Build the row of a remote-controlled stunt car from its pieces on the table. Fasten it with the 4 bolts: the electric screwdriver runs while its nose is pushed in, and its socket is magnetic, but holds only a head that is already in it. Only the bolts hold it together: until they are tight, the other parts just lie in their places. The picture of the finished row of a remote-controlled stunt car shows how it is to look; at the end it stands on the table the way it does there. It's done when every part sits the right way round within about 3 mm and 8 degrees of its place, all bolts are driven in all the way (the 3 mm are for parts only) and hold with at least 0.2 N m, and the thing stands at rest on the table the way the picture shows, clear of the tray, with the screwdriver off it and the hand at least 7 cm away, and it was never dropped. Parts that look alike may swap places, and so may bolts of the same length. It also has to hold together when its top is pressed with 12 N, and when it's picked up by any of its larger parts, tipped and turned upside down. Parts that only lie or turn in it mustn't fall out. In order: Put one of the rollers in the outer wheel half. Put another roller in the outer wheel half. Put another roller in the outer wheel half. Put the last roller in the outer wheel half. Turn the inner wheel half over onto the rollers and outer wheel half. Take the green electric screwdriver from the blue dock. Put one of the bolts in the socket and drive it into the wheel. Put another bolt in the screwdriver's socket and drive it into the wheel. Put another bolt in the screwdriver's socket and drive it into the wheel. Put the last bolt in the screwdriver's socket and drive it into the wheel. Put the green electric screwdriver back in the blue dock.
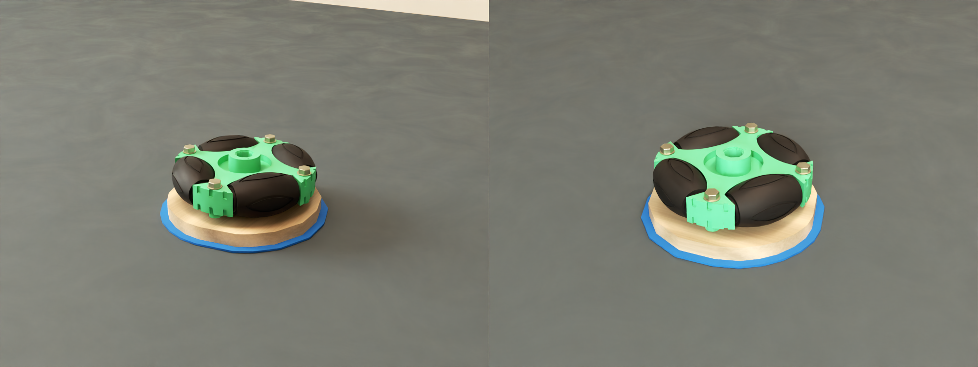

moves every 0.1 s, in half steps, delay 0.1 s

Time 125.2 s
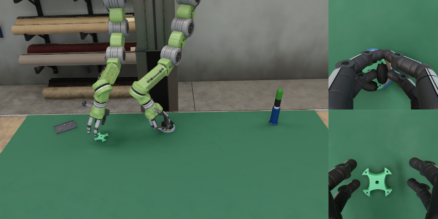C533 R409727561473596507523500597079t518452647i518548647m482548647r482453647e433660631 L497734563548588498427539444000t518505645i518495645m482484646r482514646e509661627

Lt500487493i500520488r500477489
Lt500494496i500512493m500517493r500484493
Lt500507500i500495499m500504498r500498498
Lt500516501i500483501m500495500r500508500
Lt500516502i500482502m500494501r500510501
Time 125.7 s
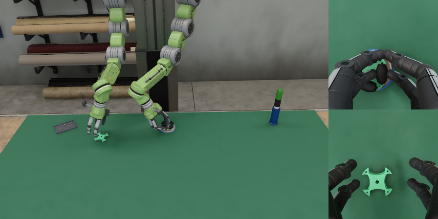C533 R410727561472596507523500597079t518452647i518548647m482548647r482453647e433660631 L496734563550587496428539443000t518507645i518495645m482483646r482513646e509661627

Lm500494501r500511501
Lm500495501r500506501
Lr500502500
Lr500499500
Lm500501500
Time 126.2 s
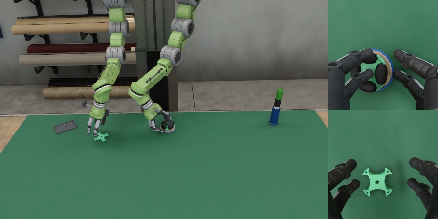C533 R409727561473596507523500597079t518452647i518548647m482548647r482453647e433660631 L496734563550586496428539443029t518523647i518477647m482476647r482524647e509661627

hold
hold
hold
hold
hold
hold
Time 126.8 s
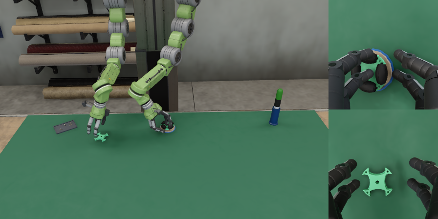C533 R409727561473596507523500597079t518452647i518548647m482548647r482453647e433660631 L497734563550586496428539443030t518523647i518477647m482477647r482523646e509661627

hold
hold
hold
hold
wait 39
R502498500500500506500 L500494502
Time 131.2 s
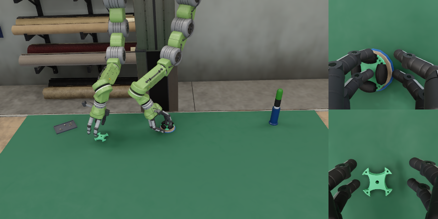C533 R410727561473596507523500597079t518452647i518548647m482548647r482453647e433660631 L497734563550586496428539443030t518523647i518477647m482477647r482523646e509661627

R504496496503500512500 L500488502
R506496492505498522500 L504476504500500502500
R505500490506498532500 L508468504500500506500
R505504490506500532500 L518470503501500516500
R506508492503500528500 L526480505503500524500
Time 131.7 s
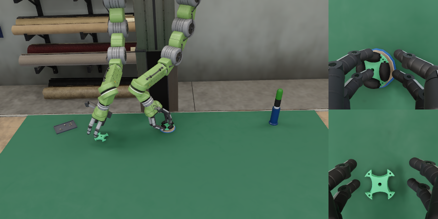C533 R410727559458590510522500598079t518452647i518548647m482548647r482453647e436659627 L497730563548588496427537443030t518523647i518477647m482477647r482523646e510662629

R506510496503498518500 L526490507503500524500
R502510500 L520498507503500518500
R500506502500500502500 L510500505
L502500502500500502500
hold
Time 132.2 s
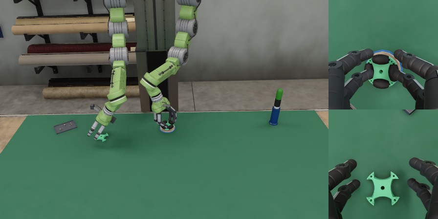C533 R410730558446583512522500598079t518452647i518548647m482548647r482453647e438658623 L502728564533595497422526444030t518523647i518477647m482477647r482523646e518665634

L500498502
hold
Rt500499500i500501500m500501500r500498500
Rt500493501i500507501m500507501r500493501
Rt500484501i500516501m500516501r500484501
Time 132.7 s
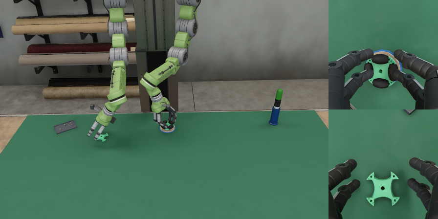C533 R410730558446583512522500598080t518452647i518548647m482548647r482452647e438658623 L501728564533595497421525444030t518523647i518477647m482477647r482523646e518665634

Rt500479500i500522500m500522500r500478500
Rt500481499i500520499m500520499r500480499
Ri500512498
Rt500495499
hold
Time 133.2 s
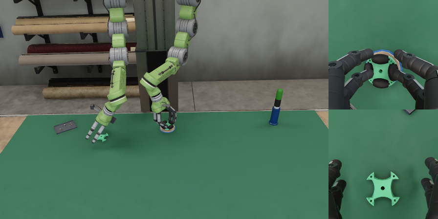C533 R410730558446583512522500598126t518427647i518573647m482573647r482427647e438658623 L501728564533594497421526444030t518523647i518477647m482477647r482523646e518665634

hold
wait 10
Rt500504500i500496500m500496500r500504500
Rt500507502i500490503m500490503r500510503
R500502502t500518505i500474506m500474506r500526506
R500504502t500531504i500454503m500454503r500546503
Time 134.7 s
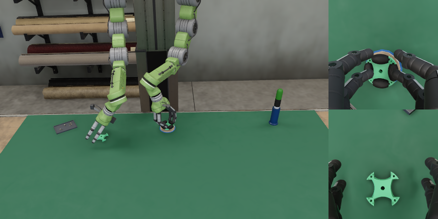C533 R410730558446583512522500598125t518429647i518570647m482570647r482430647e438658623 L501728564533594497421526444030t518523647i518477647m482477647r482523646e518665634

R500504500t500530502i500454500m500454500r500546500
R502504500t500530498i500455492m500455492r500545492
R502504500t500521494i500472488m500472488r500528488
R502504502t500524489i500476484m500476484r500524484
R502504502t500515491i500491491m500491491r500509491
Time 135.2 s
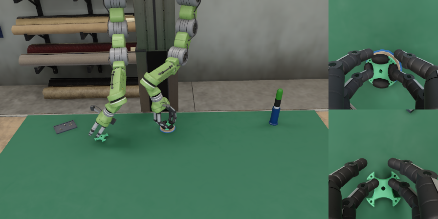C533 R410732557446583512522500598023t518472649i518510645m482511645r482489645e438658622 L501728564533594497421526444030t518523647i518477647m482477647r482523646e518665634

R500506500t500484498i500525496m500524495r500476495
R500504500t500488493i500526494m500522493r500478493
R500502500t500487490i500526494m500523492r500477492
R500504502t500503489i500508495m500506494r500494494
R500510502t500502495i500503498m500501497r500499497
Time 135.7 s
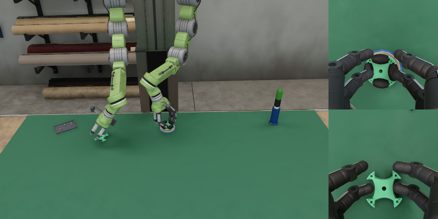C533 R410733557446583512522500598036t518471636i518524632m482525633r482475633e438658621 L501728564533594497421526444030t518523647i518477647m482477647r482523646e518665634

R500516502500502500500
R500520500
R502520500t500500499
R500516502
R500508502
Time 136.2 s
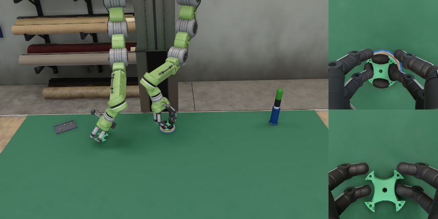C533 R410738557446583513523500597037t518473631i518526630m482526630r482474630e439657619 L501728564533594497421525444030t518523647i518477647m482477647r482523646e518665634

R500502500
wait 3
Rt500501500i500499500r500501500
Rm500499500
R502498504500500502500t500503499i500495499m500495499r500505499
Rt500505499i500493498m500493498r500507498
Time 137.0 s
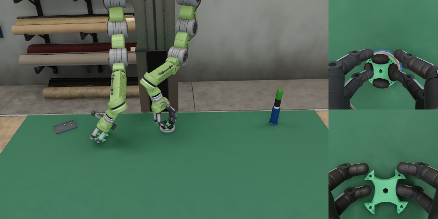C533 R410739557446583512523500597036t518474630i518526630m482526630r482474630e438657618 L501728564533594497421526444030t518523647i518477647m482477647r482523646e518665634

R502498504500500500500t500504499
Rt500503499i500495498m500495498r500505498
Ri500498499
Ri500499500
R500498502t500501500i500499500m500495498r500505498
R500498502498500498500
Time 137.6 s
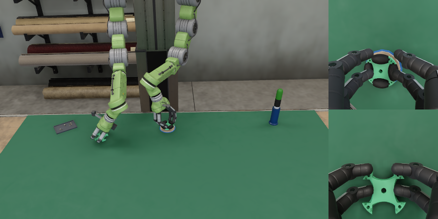C533 R410739557446583512523500597024t518479629i518519628m482523629r482478630e439657618 L501728564533594497421526444030t518523647i518477647m482477647r482523646e518665634

hold
R500498502500500500500
R500498502
hold
hold
hold
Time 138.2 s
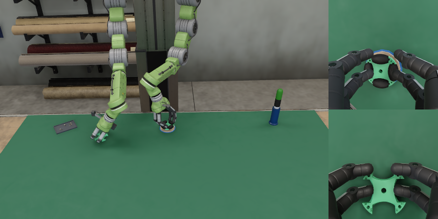C533 R410739557446584512523500597022t518480629i518518628m482523629r482478630e438658618 L501728564533594497421526444030t518523647i518477647m482477647r482523646e518665634

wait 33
R500494502 L500492498500500502500t500506500i500494500m500494500r500506500
R500490502 L498484492502498504500
R500476500500498502500 L493466480504496510500
R498460500500494504500 L486446469507494516500t500503500i500496500m500497500r500503500
R488454497505482512500 L482432459509494520500t500504500i500495500m500496500r500505500
R476456493511468521500e504492510 L478424453511494521500t500509500i500490500m500491500r500510500
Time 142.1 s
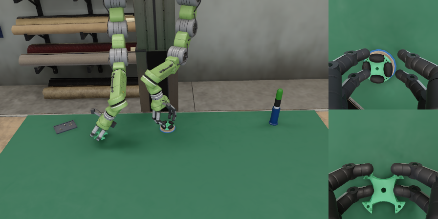C533 R409735557445583511520501598022t518480629i518518628m482522629r482478629e439658621 L499721560526597501421522442042t518529647i518471647m482471647r482529647e517662629

R465458486518456531500 L475420449511494521500t500514500i500486500m500486500r500514500e490450428
R463462480520448537500 L477418447511492523500t500516500i500483500m500483500r500517500
R465464480524444541500 L479420447511492523500i500488500
R471456477524444543500 L481416447511492523500
R479456479526446545500 L482426455511494521500
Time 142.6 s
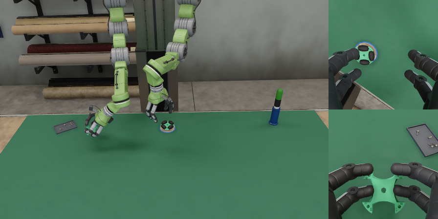C533 R399723552424564496482485597022t518480629i518518628m482522629r482478629e440659626 L492701546506599512422512439077t518547647i518454647m482454647r482546647e515648611

R489454479528448547500 L482440465509494520500r500501500
R497452476530452549500e505500516 L483462481505496514500
R503450474533454550500 L488482495
R511450473533456552500 L494494502500498502500
R517450477533458554500 L498498504500500502500
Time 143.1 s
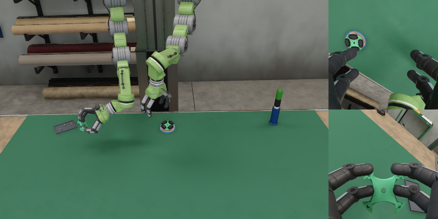C533 R395709544411533470456446572022t518480629i518518628m482522629r482478629e441660632 L487688538491598519423506436081t518549647i518452647m482451647r482549647e515636600

R525450477533460554500
R535454478533462556500
R543460480531464559500
R547462484531466559500
R553462487531470561500
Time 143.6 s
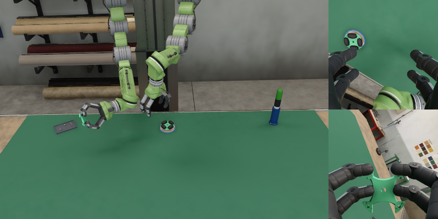C533 R402695536417503444473410535022t518480629i518518628m482522629r482478629e441662639 L487688538491598519423505436081t518549647i518452647m482451647r482549647e515637600

R560466491529472563500
R564472493527474565500
R564474497527474565500
R568478499525476565500m500496499
R570480502523478567500
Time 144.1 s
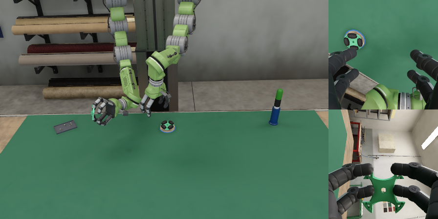C533 R420686531440480422524403506022t518480629i518518628m482521629r482479629e441664646 L487688538491598519423505436081t518549647i518452647m482451647r482549647e515637600

R572486506521480567500
R573494510519482569500
R575500512518482571500
R577504516516482571500
R575508518514484571500
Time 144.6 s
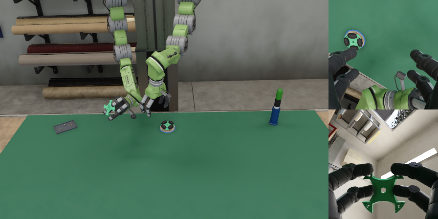C533 R441683532472470409577436498022t518480629i518518628m482521629r482479629e439665653 L487688538491598519423505436081t518549647i518452647m482451647r482549647e515637600

R573516522512484572500
R572520528510484572500
R570522531508484572500
R568524533504484572500
R566528535502486572500
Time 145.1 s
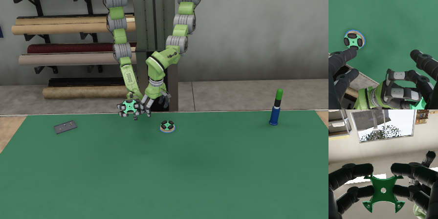C533 R463690538505473404600497506022t518480629i518518628m482521629r482479629e438665659 L487688538491598519423505436081t518549647i518452647m482451647r482549647e515637600

R560526533501486566500
R553518525499488556500
R543506514498492540500
R528498503499494520500
R514492497500496508500
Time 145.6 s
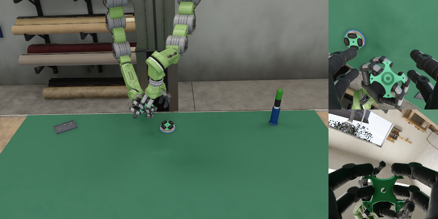C533 R478697545528482406586549516022t518480629i518518628m482521629r482479629e436665664 L487688538491598519423505436081t518549647i518452647m482451647r482549647e515637600

R506494498
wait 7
R500498502
hold
hold
hold
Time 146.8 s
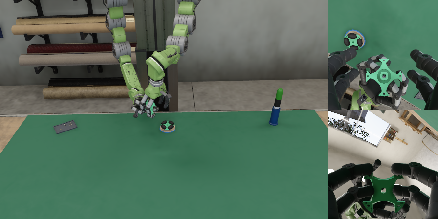C533 R480697544530484406584552518022t518480629i518518628m482521629r482479629e436665664 L487688538491598519423505436081t518549647i518452647m482451647r482549647e515637600

hold
L500500504t500499500i500501500m500501500r500499500
L496504508500498500500t500496500i500505500m500505500r500494500
L491508514502496502500t500492500i500511500m500511500r500489500
L485512519t500501500i500499500m500500499r500499500
L485514519500498502500t500503500i500496500m500497500r500503500
L487512517i500494500m500494500r500506500
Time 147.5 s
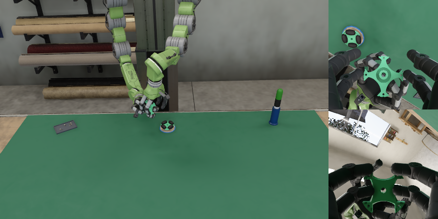C533 R480697544530484406584552518022t518480629i518518628m482521629r482479629e436665664 L484690541489597520424505435072t518545647i518457647m482457647r482543647e515638602

L491510514t500499500i500501500m500501500r500500499
L494504508502500502500t500497500i500505500m500506500r500494500
Lt500494499i500511499m500512499r500489499
Lt500492499i500513499m500513499r500487499
L500496502498500498500t500495500i500507500m500509500r500491500
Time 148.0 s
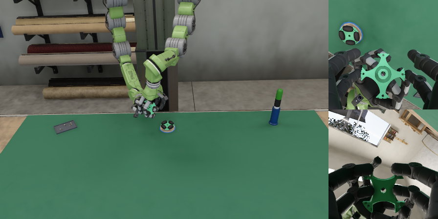C533 R480697544530484406584552518022t518480629i518518628m482521629r482479629e437665664 L482692543488597521424505435067t518543646i518460646m482458646r482542646e514640603

L500496502500500500500t500496500i500505499m500511499r500489499
Lt500500501i500499500m500508500r500492500
Lt500499500i500502500m500511499r500489499
L500498502498500498500t500498500i500502500m500512499
hold
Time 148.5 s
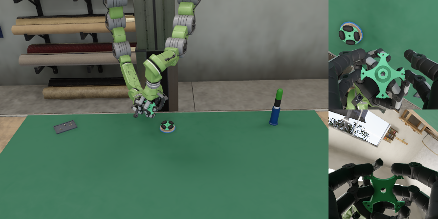C533 R480697544530484406584552518022t518480629i518518628m482521629r482479629e436665664 L482692543488597521424505435057t518539647i518466646m482458647r482542646e514640603

Lr500489499
Li500501500
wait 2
Rm500497499
Rt500497501i500503501m500500499r500501500
Rt500494501i500507502m500504501r500497501
Rt500494501i500509502m500506501r500495501
Ri500507502m500506502r500494501
Rt500498501m500503501r500496501
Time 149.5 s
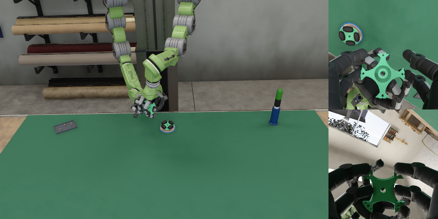C533 R480697544530484406584552518032t518475630i518523629m482524630r482476630e436665664 L482692543489597520424505435053t518537646i518468646m482458647r482542646e514640603

hold
hold
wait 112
R498500504
R496504508r500501500 L502498502
R487510515500502498500 L504496500
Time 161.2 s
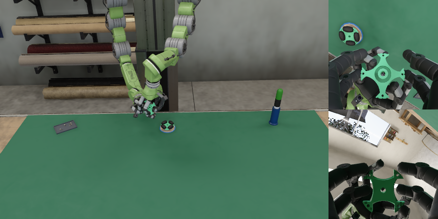C533 R480697545530484406584552518038t518473631i518527631m482527631r482473631e436665664 L482692543489597520424505435053t518537646i518468646m482458647r482542646e514640603

R477514519500502494500t500504500i500498500m500498500r500502500 L508494500498500500500
R458508510499506484500t500503499i500497499m500497499r500503499 L512500505492506498500
R438496497499514470500t500508496i500488495m500489495r500511495 L517510513482514495500
R423480484498520456500t500513494i500480490m500480490r500520490 L522530531470526492500
R415472474497522448500t500516492i500477487m500477487r500523487 L526546549457536488500
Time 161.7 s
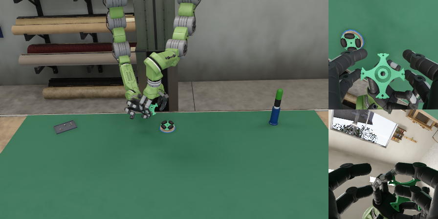C533 R469698545520479404592538511025t518479629i518520628m482521628r482479628e436666666 L485693543493599511420501440053t518537646i518468646m482458647r482542646e515644607

R408468471495524444500t500515494i500480489m500479489r500521489 L529556561451542484500
R403468473491524444500t500513495i500484493m500484493r500516493 L529558563447544483500
R401474477489524444500t500511497i500487497m500485495r500516494 L531564561447544485500
R401478481489524444500t500511496m500484494r500516493 L531568559447544485500
R401482489487526445500t500494505i500510508m500508507r500492507 L531566559447542485500
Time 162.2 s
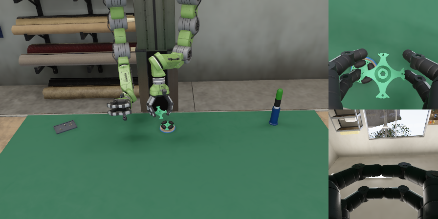C533 R442688538488470405599488491000t518493626i518505624m482506624r482494625e437666661 L493709557502594467403494477052t518537646i518468646m482458647r482542646e524666642

R400484495485526445500 L531564559449542487500
R398492503481526445500 L524560549457536488500
R396494509479526445500i500505502 L518556537468526492500
R396498511477526447500 L509546522482514497500
R398498511475526447500 L502532510492506500500
